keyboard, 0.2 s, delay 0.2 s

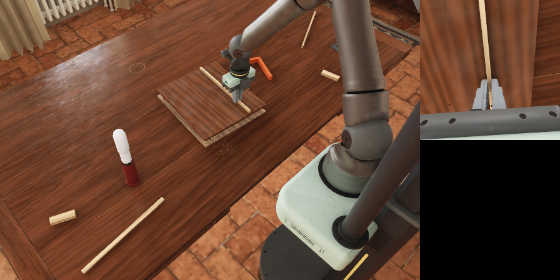R 96 906 940, 0 100 0, 80 0 60, 6. Base. Camera 963, 0 77 63, 100 0 0

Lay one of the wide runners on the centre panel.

> f1 z14
